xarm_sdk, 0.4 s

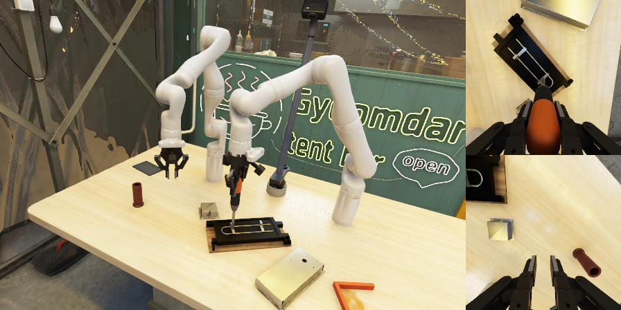R 419 -331 962, 0 0 -100, 63 -77 0, 22. L 415 -54 985, -1 0 -100, 100 -8 -1, 35. Camera 1173 251 1484, -83 -36 -42, -43 90 8
right.set_servo_cartesian([419.5, -330.9, 961.6, -179.9, 0.0, 39.4])
right.set_gripper_position(217)
left.set_servo_cartesian([415.4, -54.0, 984.7, -179.4, -0.2, 85.4])
left.set_gripper_position(346)

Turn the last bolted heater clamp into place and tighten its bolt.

right.set_servo_cartesian([419.4, -331.0, 961.6, -180.0, 0.1, 39.4])
left.set_servo_cartesian([415.7, -54.5, 980.5, -179.5, -0.2, 85.4])
left.set_gripper_position(252)
